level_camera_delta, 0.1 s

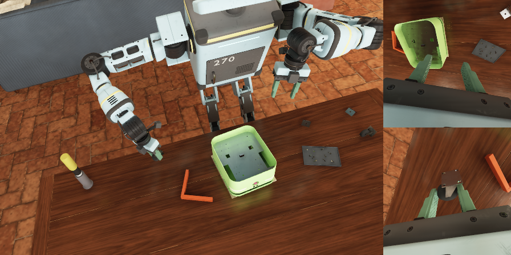R -291 1014 698, 18 98 2, 80 -14 -58, 38. L 238 775 763, -19 97 -14, 98 19 -3, 60. Base. Camera 1862, -10 77 63, 99 13 0

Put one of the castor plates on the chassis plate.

R535488504495474484462 L451511492510495513485 B500500500
